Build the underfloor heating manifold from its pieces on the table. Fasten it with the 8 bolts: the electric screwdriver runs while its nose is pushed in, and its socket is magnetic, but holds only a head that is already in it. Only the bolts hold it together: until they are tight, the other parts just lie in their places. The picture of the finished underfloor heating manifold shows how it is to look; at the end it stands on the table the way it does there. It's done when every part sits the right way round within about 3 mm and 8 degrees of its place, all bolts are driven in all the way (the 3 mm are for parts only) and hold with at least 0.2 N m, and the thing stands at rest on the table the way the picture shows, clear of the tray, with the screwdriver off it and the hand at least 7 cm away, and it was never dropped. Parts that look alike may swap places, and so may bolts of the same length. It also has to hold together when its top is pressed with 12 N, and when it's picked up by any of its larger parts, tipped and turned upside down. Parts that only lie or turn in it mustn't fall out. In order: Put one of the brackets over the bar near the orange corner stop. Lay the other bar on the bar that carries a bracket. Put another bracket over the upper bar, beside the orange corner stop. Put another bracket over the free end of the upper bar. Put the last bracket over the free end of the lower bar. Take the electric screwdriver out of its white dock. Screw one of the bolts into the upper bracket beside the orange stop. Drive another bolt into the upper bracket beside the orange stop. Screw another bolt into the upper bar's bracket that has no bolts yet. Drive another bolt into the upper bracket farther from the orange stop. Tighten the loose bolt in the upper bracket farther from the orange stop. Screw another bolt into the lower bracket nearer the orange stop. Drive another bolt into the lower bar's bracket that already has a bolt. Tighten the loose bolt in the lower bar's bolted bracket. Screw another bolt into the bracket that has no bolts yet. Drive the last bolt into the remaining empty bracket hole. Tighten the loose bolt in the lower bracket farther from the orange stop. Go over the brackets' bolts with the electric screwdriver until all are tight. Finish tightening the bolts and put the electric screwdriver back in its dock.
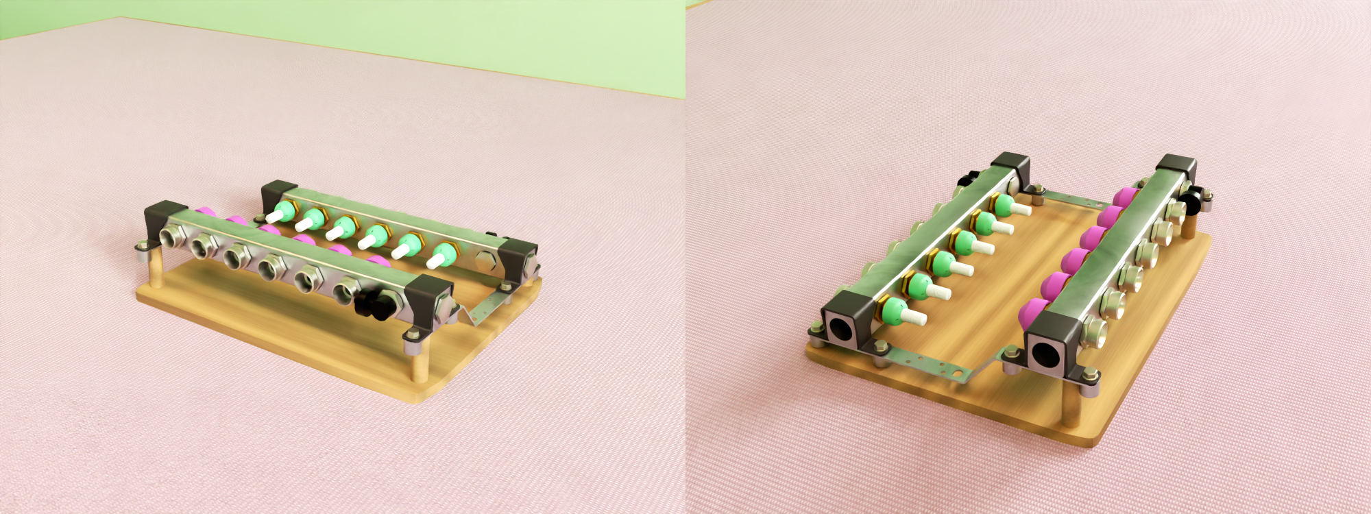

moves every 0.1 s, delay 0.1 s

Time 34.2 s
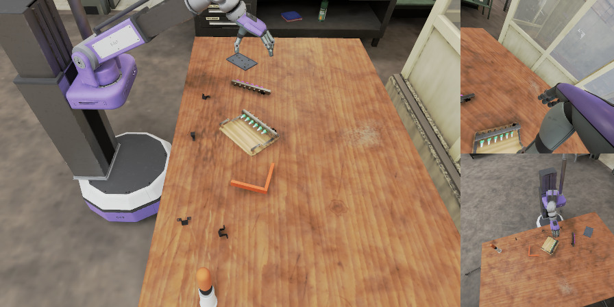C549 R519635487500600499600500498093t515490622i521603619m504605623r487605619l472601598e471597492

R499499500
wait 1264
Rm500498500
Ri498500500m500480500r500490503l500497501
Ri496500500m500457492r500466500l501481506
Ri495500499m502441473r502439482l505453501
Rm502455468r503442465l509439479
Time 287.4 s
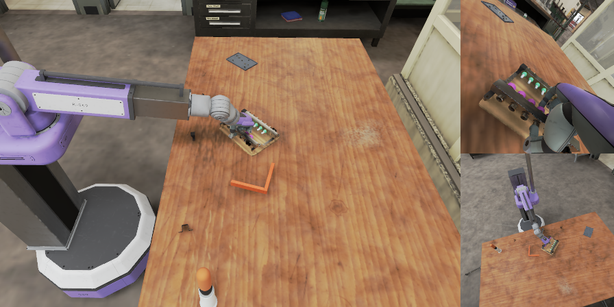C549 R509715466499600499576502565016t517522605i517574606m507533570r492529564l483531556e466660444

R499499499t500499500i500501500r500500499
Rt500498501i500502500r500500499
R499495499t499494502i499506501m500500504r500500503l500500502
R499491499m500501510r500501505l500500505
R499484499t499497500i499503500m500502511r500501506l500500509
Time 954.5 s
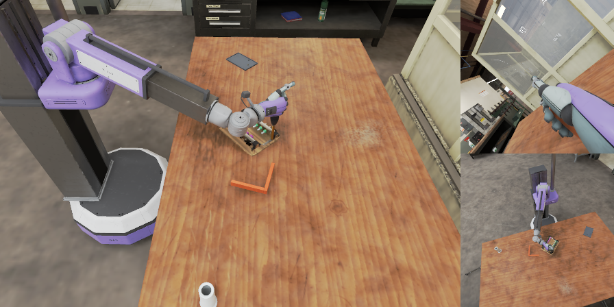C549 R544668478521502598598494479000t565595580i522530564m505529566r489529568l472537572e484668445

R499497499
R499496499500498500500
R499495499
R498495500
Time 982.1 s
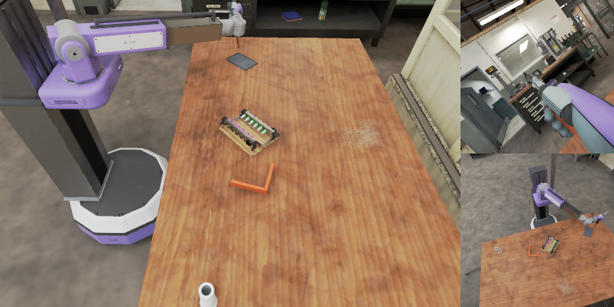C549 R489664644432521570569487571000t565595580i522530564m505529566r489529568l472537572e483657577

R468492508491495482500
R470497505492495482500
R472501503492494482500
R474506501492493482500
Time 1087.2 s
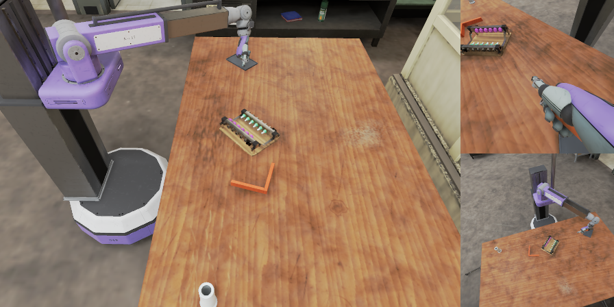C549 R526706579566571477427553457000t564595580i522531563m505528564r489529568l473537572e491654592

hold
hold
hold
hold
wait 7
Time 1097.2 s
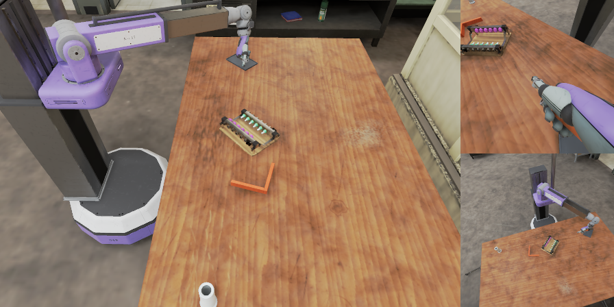C549 R526706579566571477427553457000t564595580i522531563m505528564r489529568l473537572e491654592

hold
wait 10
R497499497502501500500
R493500493503503500500
R487502486505507500500
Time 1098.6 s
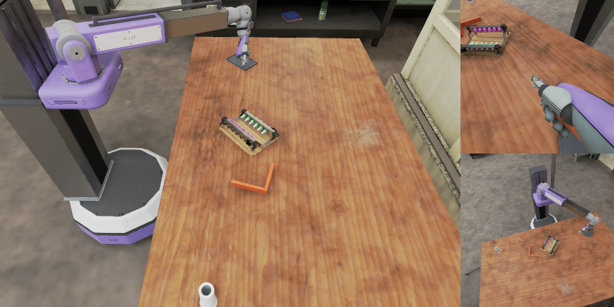C549 R525706578566571477427554459000t564595580i522531563m505528564r489529568l473537572e490654591

R480504479507512500500
R475506475509515500500
R473507473510516500500
R472508474511517500500
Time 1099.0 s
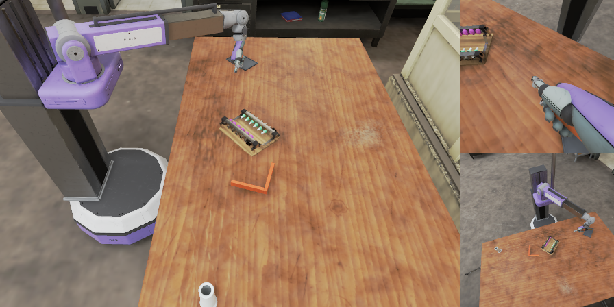C549 R516709569562573472422558479000t564595580i522531563m505528564r489529568l473537572e485655579

R472508475511517500500
R472508479510517500500
R472509481510517501500
R472510484510518501500
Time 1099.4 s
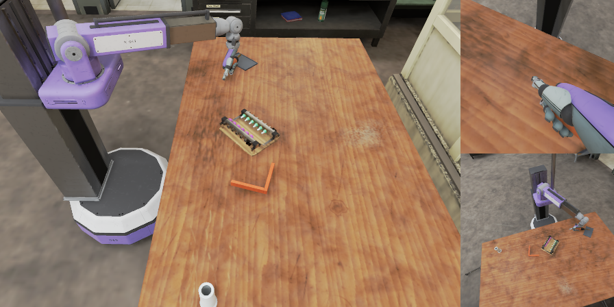C549 R505714560555577468420560507000t564595580i522531563m505528564r489529568l473537572e477656566

R471510485510518501500
R471509488509517502500
R472507490509517502500
R474506492509518502500
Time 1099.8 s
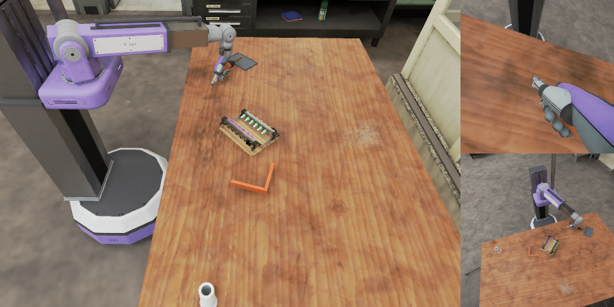C549 R493719555546582465424556533000t564595580i522531563m505528564r489529568l473537572e470658556

R474506494510518502500
R475506497510517502500
R476505498509517502500
R477504500509517503500
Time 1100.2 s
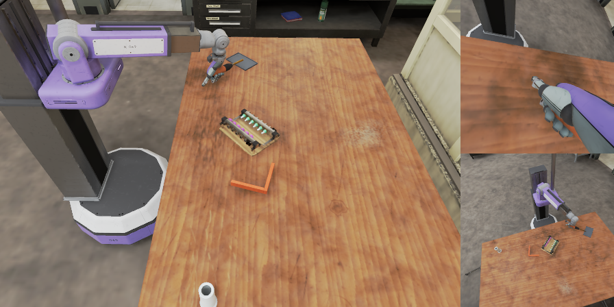C549 R482722553535587465435549558000t564595580i522531563m505528564r489529568l473537572e463660548

R478503502509518503500
R479502504509518504500
R480500505509517504500
R482498506509517504500
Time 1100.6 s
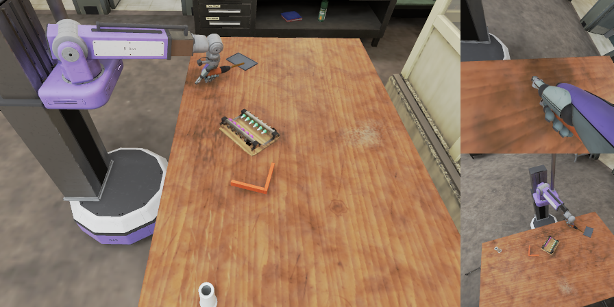C549 R474724555521592468450538577000t564595580i522531563m505528564r489529568l473537572e457661543

R483496507509517504500
R486495508509517504500
R488494509509517504500
R490492509509517505500
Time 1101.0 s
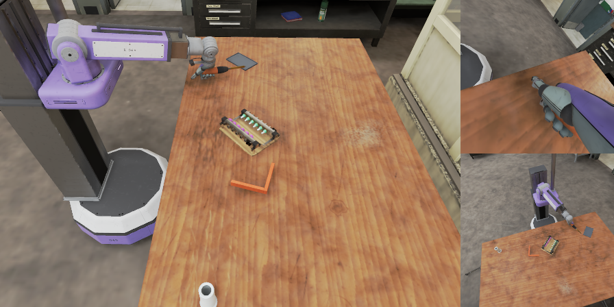C549 R467723559508596475468526591000t564595580i522531563m505528564r489529568l473537572e452661539

R492491510509517505500
R494490510508517505500
R495488510508516505500
R497486509509516505500
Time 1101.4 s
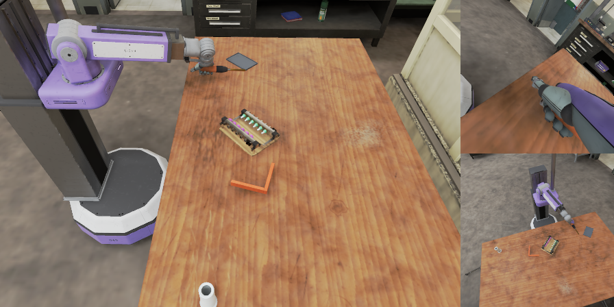C549 R464719564495599485490514599000t564595580i522531563m505528564r489529568l473537572e449660536

R499485508509516506500
R501484507509516506500
R504483507509516506500
R506481506510516506500
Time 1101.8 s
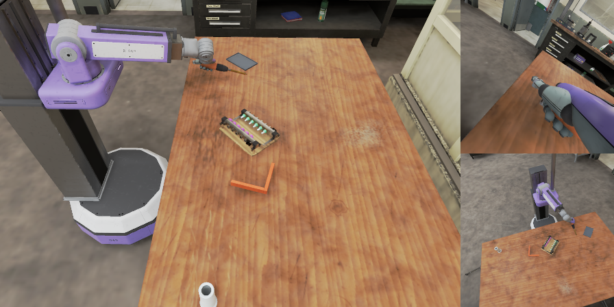C549 R464712568483598502515501599000t564595580i522531563m505528564r489529568l473537572e449659533

R508480505510515507500
R509479503510515507500
R510478502509515507500
R511476501509515507500
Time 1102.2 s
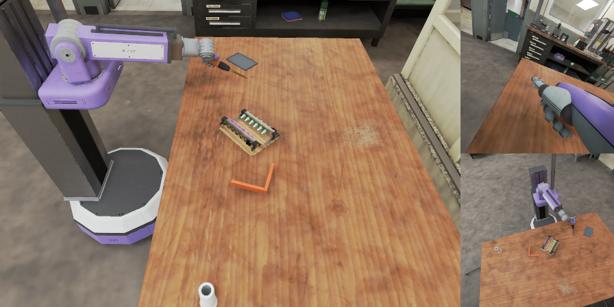C549 R467705571475595518534492594000t564595580i522531563m505528564r489529568l473537572e450656529

R512475499510515508500
R514475497510514508500
R516475495510514508500
R518474493510514508500
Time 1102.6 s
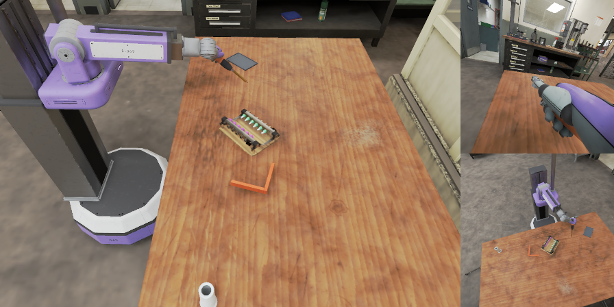C549 R473695571469588536554485583000t564595580i522531563m505528564r489529568l473537572e452653523

R518473490510514508500
R519473487511513508500
R520474485511513508500
R521474482511513509500
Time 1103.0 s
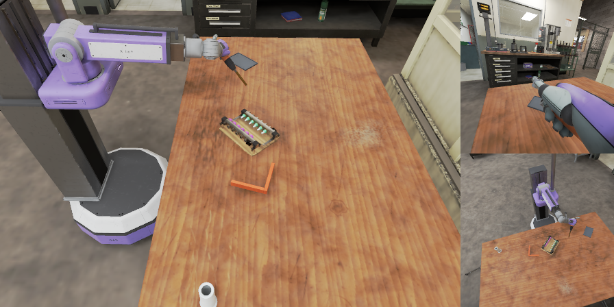C549 R481684567467576556571481568000t564595580i522531563m505528564r489529568l473537572e456650516

R521474480511512509500
R522475477512512509500
R522477476512512508500
R523478473512512509500
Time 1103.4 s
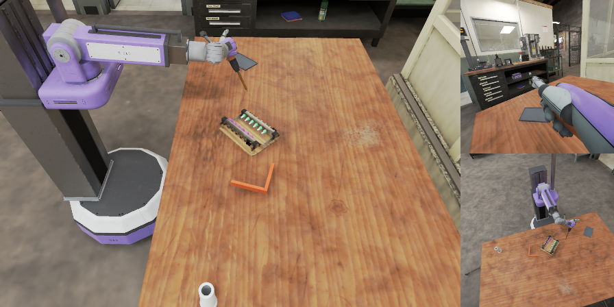C549 R491674559468561573584482552000t564595580i522531563m505528564r489529567l472537572e460649506

R523478470512511509500
R523479468513511509500
R523481467513510509500
R522483465513510509500
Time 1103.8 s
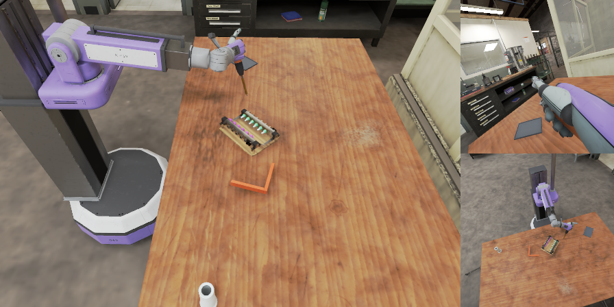C549 R501665547473542587593486535000t564595580i522531563m505528564r489529567l472537572e464649495

R521484462514510509500
R520487459514510509500
R520489458514509509500
R519491460513508508500
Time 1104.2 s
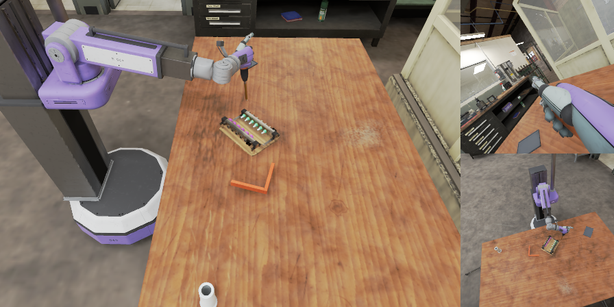C549 R510659531482520596598494520000t564595580i522531563m505528564r489529567l472537572e468652482

R516492465512507507500
R510498476508505505500
R504506489
R500507498
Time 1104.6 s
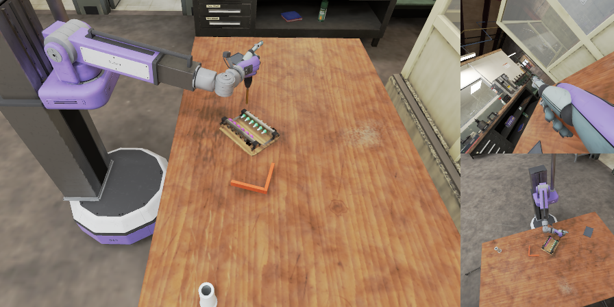C549 R516658521487507599599499513000t564595580i522531563m505528564r489529567l472537572e470655474

R499503500
hold
R499498500498500499500
R499498500
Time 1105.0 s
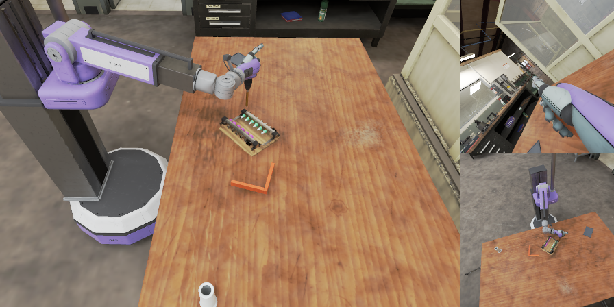C549 R516659521488507599599499513000t564595580i522531563m505528564r489529567l472537572e470656474

hold
hold
hold
hold
hold
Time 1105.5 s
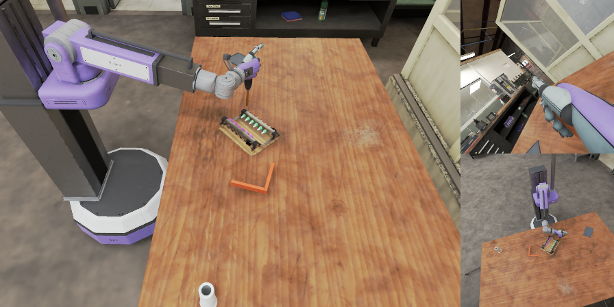C549 R516659521488508599599499513000t564595580i522531563m505528564r489529567l472537572e470656474

hold
hold
hold
hold
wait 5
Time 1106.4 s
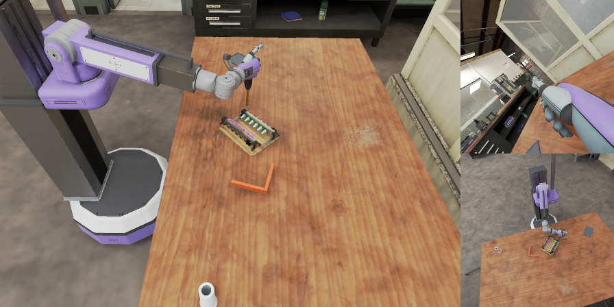C549 R516659521488508599599499513000t564595580i522531563m505528564r489529567l472537572e470656474

hold
hold
hold
hold
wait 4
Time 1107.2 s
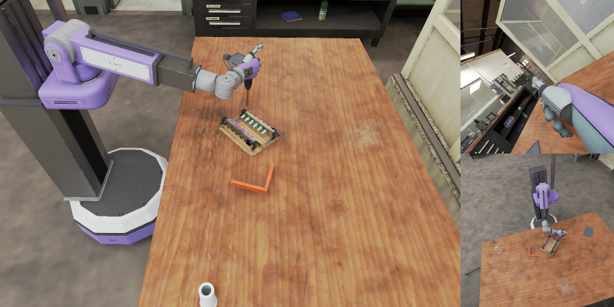C549 R516659521488508599599499513000t564595580i522531563m505528564r489529567l472537572e470656474

hold
hold
hold
hold
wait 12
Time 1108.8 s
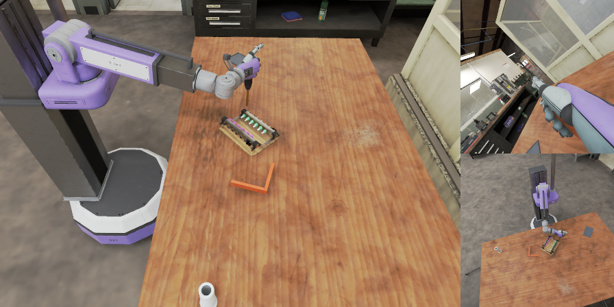C549 R516659521488508599599499513000t564595580i522531563m505528564r489529567l472537572e470656474

hold
R499499499
R499502499
R499506500
R499509500
R499511500
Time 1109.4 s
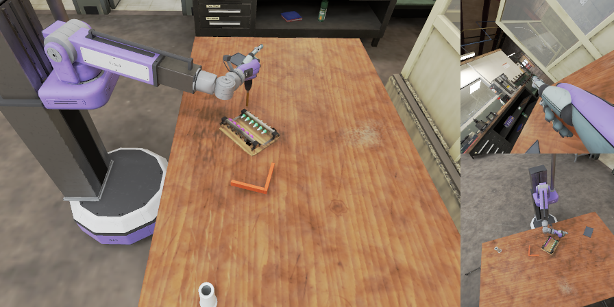C549 R516661521488508599599498513000t564595580i522531563m505528564r489529567l472537572e470658474

R499510499
R499507499
hold
R499500500
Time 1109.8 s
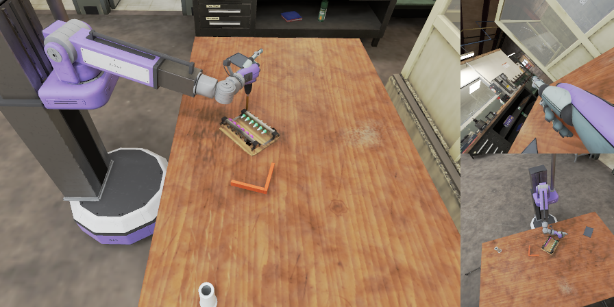C549 R516665521488508599599498513000t564595580i522531563m505528564r489529567l472537572e470661474

hold
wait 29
R500500500
hold
R500501500
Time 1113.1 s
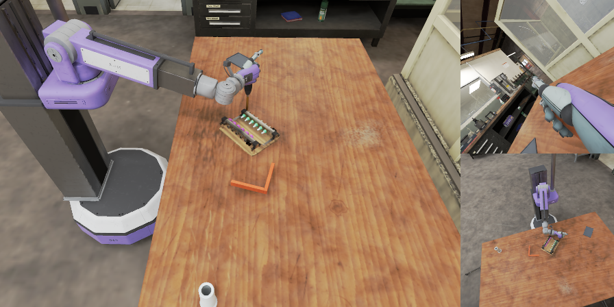C549 R516666521488508599599499513000t564595580i522531563m505528564r489529567l472537572e471662474

hold
R499500499
R499500499
R499501499
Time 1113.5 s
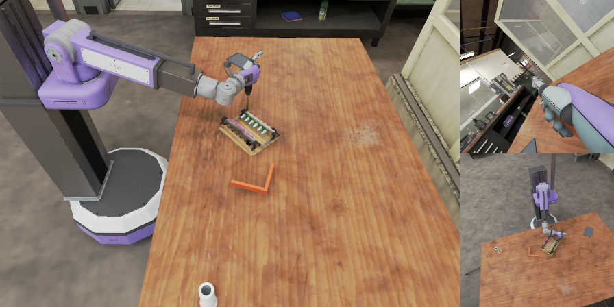C549 R516667521488508599599499513000t564595580i522531563m505528564r489529567l472537572e471662474

R499501499
R499501499
R499500500
R499499500
hold
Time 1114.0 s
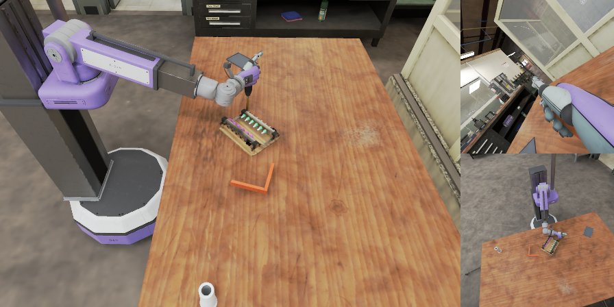C549 R516667521488508599599499513000t564595580i522531563m505528564r489529567l472537572e471663474

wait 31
R499498499
R499497499
hold
R499498500
hold
hold
R499499500
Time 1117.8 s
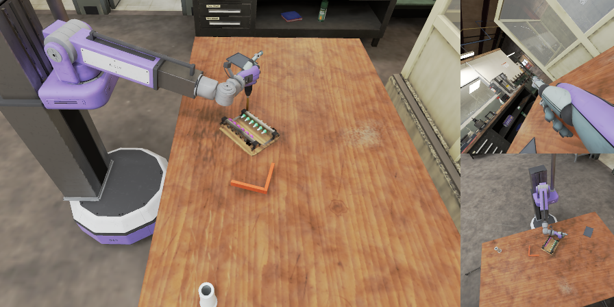C549 R516667521488508599599499513000t564595580i522531563m505528564r489529567l472537572e471662474

R499500500
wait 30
R499498500
hold
R499497500
hold
